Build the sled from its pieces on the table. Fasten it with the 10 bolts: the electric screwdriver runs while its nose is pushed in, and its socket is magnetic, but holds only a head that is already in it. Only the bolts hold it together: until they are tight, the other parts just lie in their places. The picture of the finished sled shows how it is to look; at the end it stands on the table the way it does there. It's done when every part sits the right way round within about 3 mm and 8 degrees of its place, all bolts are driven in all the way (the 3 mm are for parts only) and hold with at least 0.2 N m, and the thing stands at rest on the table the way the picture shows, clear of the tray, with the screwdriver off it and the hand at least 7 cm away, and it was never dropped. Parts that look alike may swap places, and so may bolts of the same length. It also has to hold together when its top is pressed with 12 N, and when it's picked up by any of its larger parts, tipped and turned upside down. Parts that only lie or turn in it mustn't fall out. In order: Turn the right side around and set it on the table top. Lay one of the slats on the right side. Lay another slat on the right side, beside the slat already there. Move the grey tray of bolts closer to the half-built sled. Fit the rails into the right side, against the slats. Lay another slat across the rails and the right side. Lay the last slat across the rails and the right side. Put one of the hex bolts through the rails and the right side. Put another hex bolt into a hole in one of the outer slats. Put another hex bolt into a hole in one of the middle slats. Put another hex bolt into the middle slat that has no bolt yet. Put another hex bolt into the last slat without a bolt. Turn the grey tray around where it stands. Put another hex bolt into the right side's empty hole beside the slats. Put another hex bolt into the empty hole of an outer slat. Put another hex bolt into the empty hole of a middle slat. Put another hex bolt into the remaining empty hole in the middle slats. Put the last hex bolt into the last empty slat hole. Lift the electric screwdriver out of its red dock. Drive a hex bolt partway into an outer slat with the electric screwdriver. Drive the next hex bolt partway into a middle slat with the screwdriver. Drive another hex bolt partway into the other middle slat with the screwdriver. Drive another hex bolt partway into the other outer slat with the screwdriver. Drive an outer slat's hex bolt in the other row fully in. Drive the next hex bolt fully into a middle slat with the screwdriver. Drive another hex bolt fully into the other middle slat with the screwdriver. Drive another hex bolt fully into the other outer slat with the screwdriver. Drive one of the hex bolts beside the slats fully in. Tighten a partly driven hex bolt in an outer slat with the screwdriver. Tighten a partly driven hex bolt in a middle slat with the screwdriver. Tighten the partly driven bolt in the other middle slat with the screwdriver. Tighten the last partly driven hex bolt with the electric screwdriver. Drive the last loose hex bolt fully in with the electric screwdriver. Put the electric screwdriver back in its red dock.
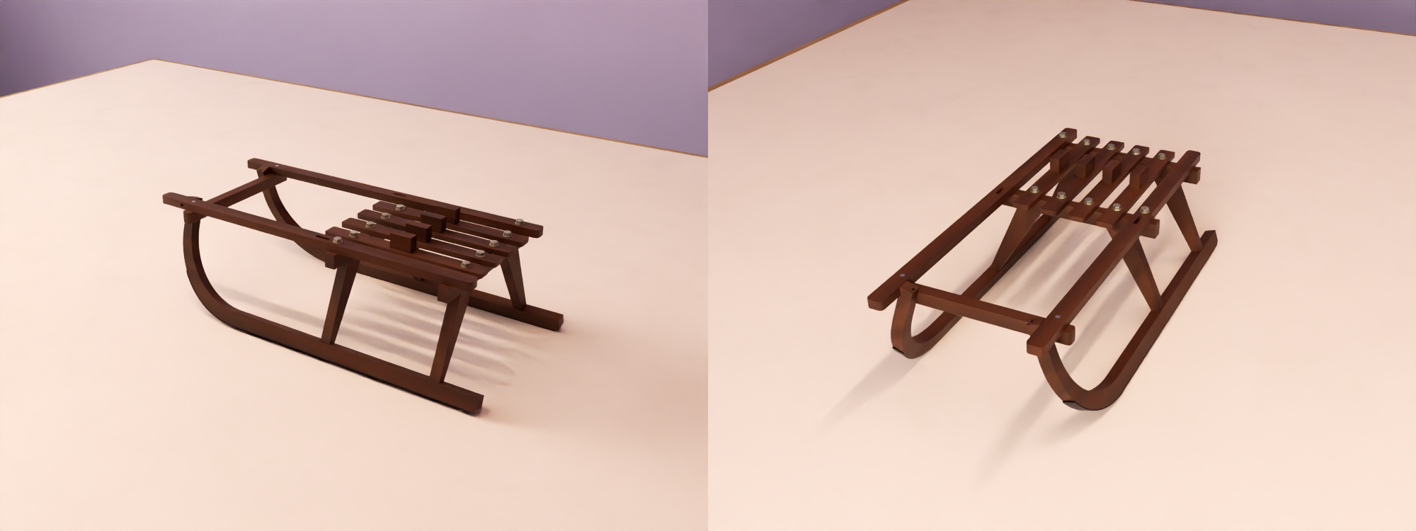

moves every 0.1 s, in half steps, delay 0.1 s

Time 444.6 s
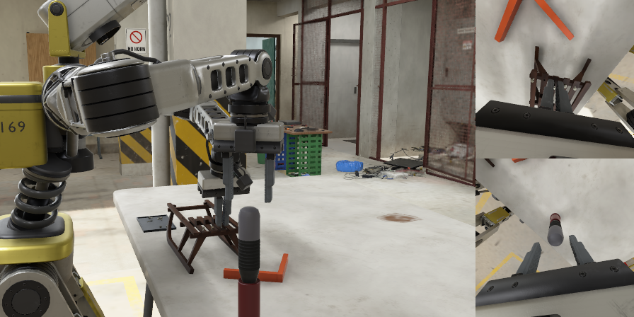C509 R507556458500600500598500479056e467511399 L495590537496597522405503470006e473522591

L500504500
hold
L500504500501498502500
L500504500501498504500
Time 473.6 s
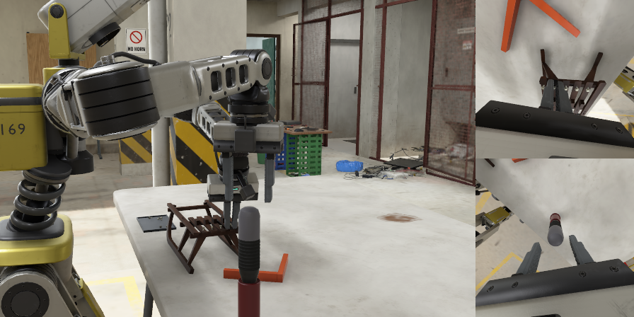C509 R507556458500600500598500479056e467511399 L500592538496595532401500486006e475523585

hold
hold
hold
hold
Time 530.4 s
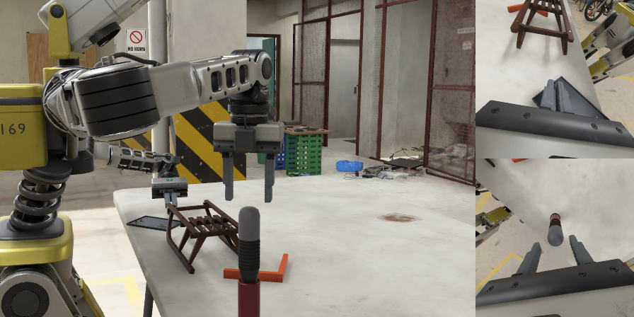C509 R507556458500600500598500479056e467512399 L457603617516554417402500481006e386559632

L506422475532496506500
L510432461533496506500e480444522
L512446450533496506500
L513464439533496508500
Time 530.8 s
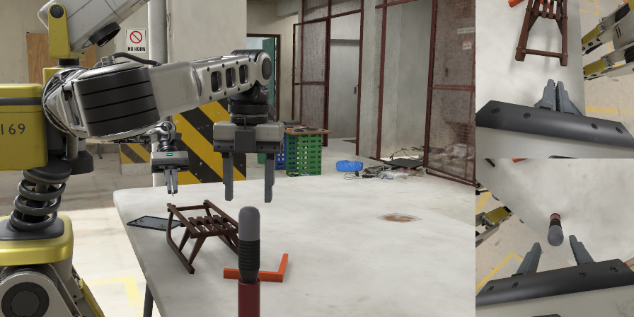C509 R507556458500600500598500479056e467512399 L459587611515574434402500478006e379545638

L514476434533496508500
L515482430533496508500
L517486432533496508500
L517486432533496508500
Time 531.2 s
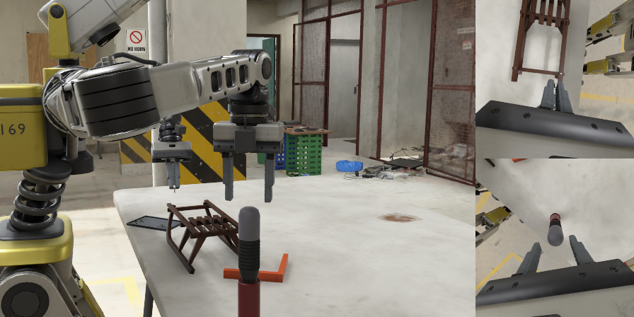C509 R507556458500600500598500479056e467512399 L462582596511589456403500476006e385539642

L517484432533496508500
L517484432533496508500e628548472
L517484432533496508500e640520467
L517482430533496510500e648500458
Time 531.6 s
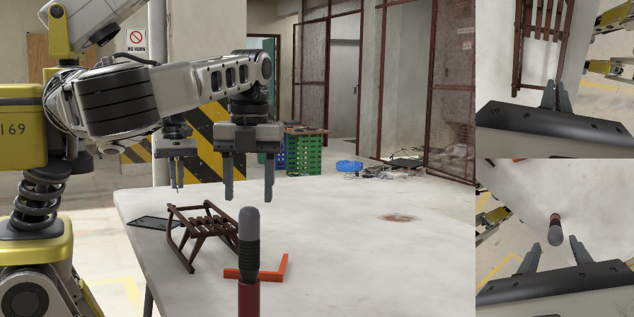C509 R507556458500600500598500479056e467512399 L465578581505598481404500473006e410552637

L518484428533496510500e649482446
L518488426533496510500e647454439
L516496426533496510500e636434433
L515514432531496510500e609446424
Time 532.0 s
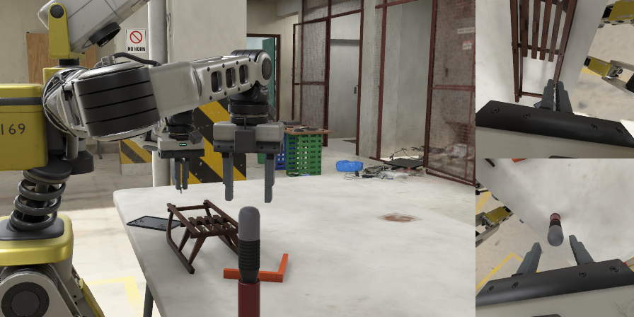C509 R507556458500600500598500479056e467512399 L469576565498600506404500471006e443548626

L512534441527496509500e576470424
L507546465519496507500e544484447
L503546486514498503500e523488473
L501538496e509492490
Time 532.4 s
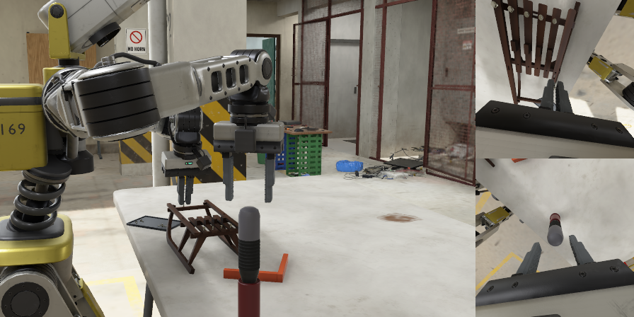C509 R508556458500600500598500479056e467512399 L472583554491596525405500468006e461539611

L500526498
L500512500
hold
L500500500
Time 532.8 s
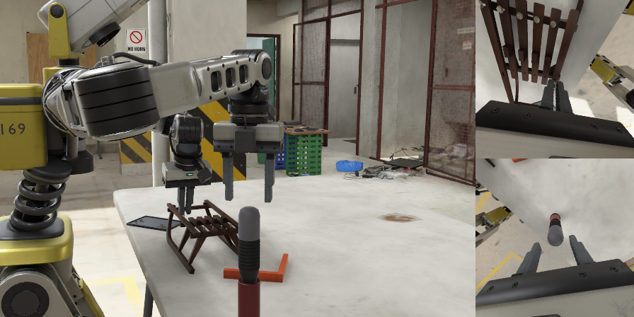C509 R508556458500600500598500479056e467512399 L472588554491596527405500468006e462539610

hold
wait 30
L500502500e504490499
L500504498
L500506498e507486498
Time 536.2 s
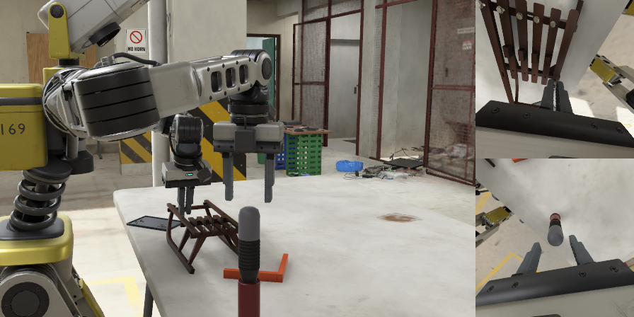C509 R507556458500600500598500479056e467512399 L472588554491596526405500468006e462538610

L500506498
L500504500e504486499
hold
L500500500
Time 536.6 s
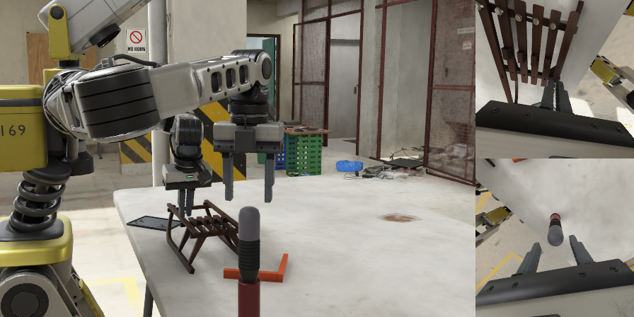C509 R507556458500600500598500479056e467512399 L472589554491596526405500468006e463536610

hold
hold
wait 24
L500502500e502492500
hold
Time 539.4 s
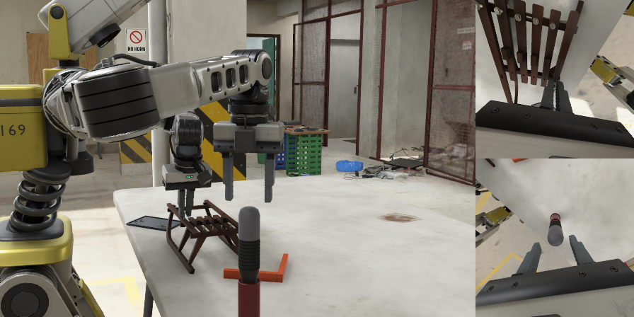C509 R507556458500600500598500479056e467512399 L472589554491596526405500468006e463535610

L500502500499500498500e501484502
L500504500e504480501
L500504500500500500500
L500504500e504486499
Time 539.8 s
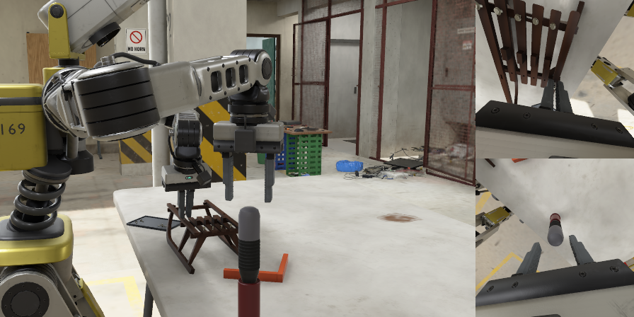C509 R507557458500600500598500479056e467512399 L472590554492596526405501468006e464532610

L500504500
L500504500e504486499
L500504500
L500504500
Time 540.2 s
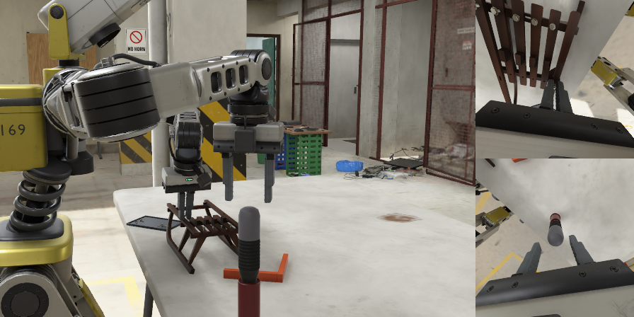C509 R507557458500600500598500479056e467512399 L472591554492596526405501468006e465529610

hold
L500502500
L500502500
hold
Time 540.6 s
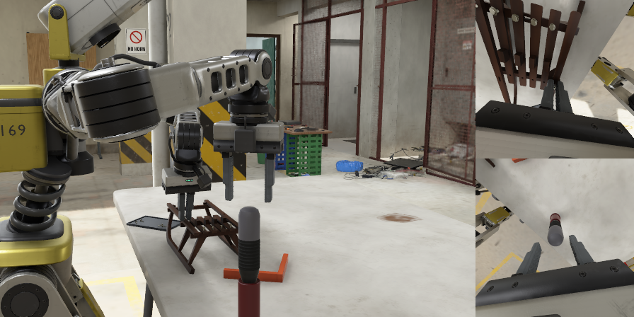C509 R507556458500600500598500479056e467512399 L472592554492596526405501468006e465529610

L500502500
hold
L500500500
hold
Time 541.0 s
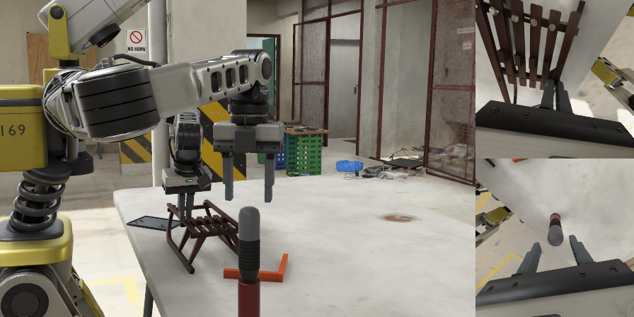C509 R507556458500600500598500479056e467512399 L472592554492596526405501468006e465529610

hold
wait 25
L500500500500500500505
hold
hold
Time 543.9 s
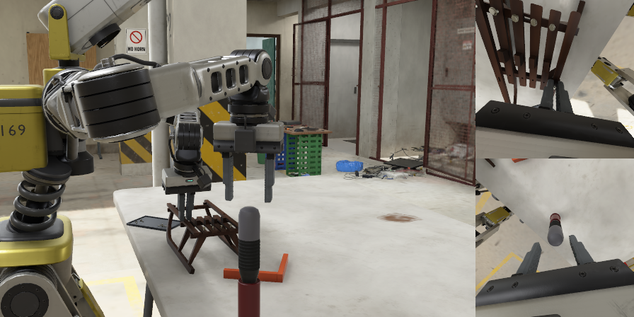C509 R507556458500600500598500479056e467512399 L472592554492596526405501468011e465529610

hold
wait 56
L500494500
L500476500
L502458507496500499500e499454514
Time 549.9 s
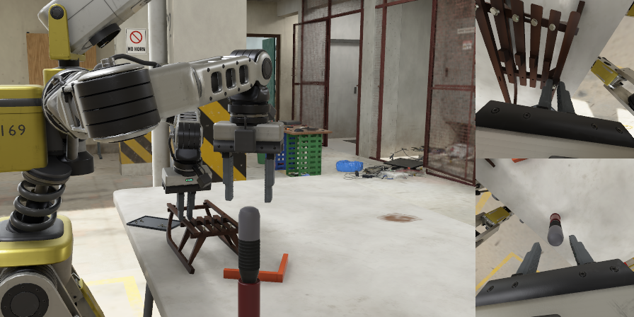C509 R507556458500600500598500479056e467512399 L472591554492596526405501468011e465529610

L509442523488496497500
L516442545481494493500
L520460569475492492500
L522480586472492489500
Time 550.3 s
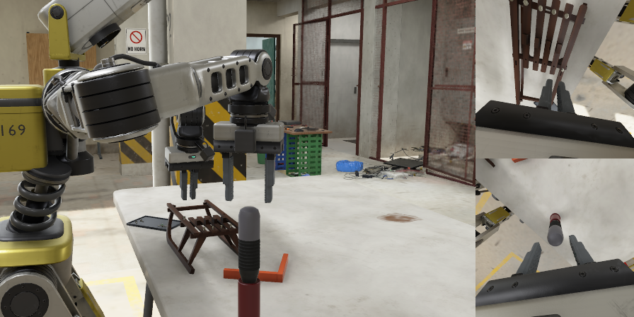C509 R508556458500600500598500479056e467512399 L474579561495599515406501465011e460520619

L516496595470490488500
L503504596468490488500
L493508595468490486500
L483510593469490484506
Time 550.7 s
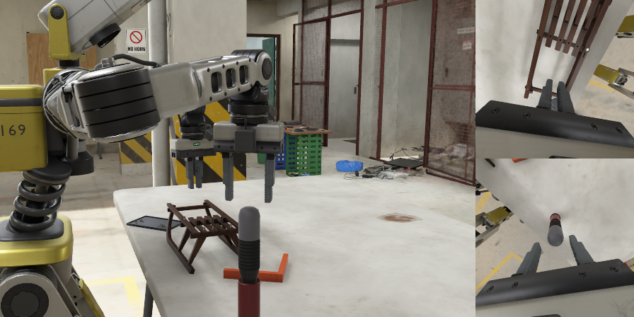C509 R508556458500600500598500479056e467512399 L476578581504600491409500458011e433521640

L475512586469490484500
L463512582469490484500
L457512576469488484500
L449512572471488483500
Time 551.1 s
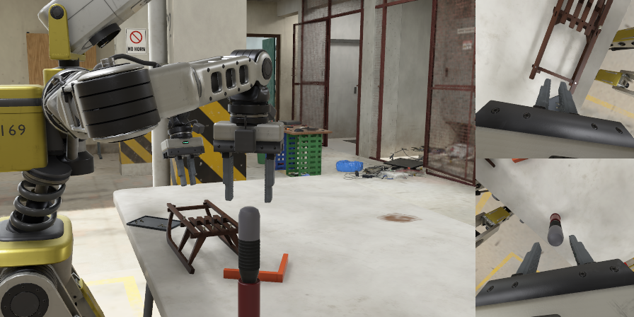C509 R507556458500600500598500479056e467512399 L470581600518593468413500451017e399521647

L442512566471490483500
L437512563469492482500
L430510557470490480500e411476461
L423512553472490479500
